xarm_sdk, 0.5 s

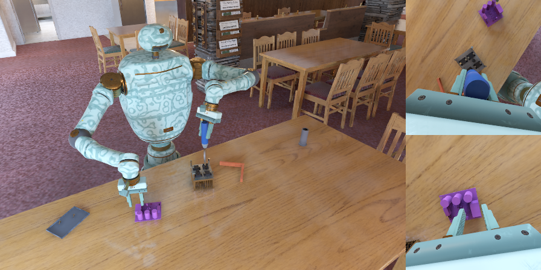R 516 -318 76, 0 0 -100, -38 -93 0, 38. L 450 59 259, 12 -32 -94, -94 -35 0, 32. Base. Camera 1409 -492 930, -74 42 -52, 50 86 -2
right.set_servo_cartesian([515.9, -318.2, 76.1, 180.0, -0.1, -22.3])
right.set_gripper_position(291)
left.set_servo_cartesian([450.1, 59.2, 259.5, 179.9, -20.2, -69.6])
left.set_gripper_position(247)
base.move(0.0, 0.0, 0.0)

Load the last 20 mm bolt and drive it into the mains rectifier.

right.set_servo_cartesian([515.7, -318.2, 76.2, 180.0, -0.1, -22.2])
left.set_servo_cartesian([450.5, 60.7, 251.2, 180.0, -20.3, -69.7])
left.set_gripper_position(1)
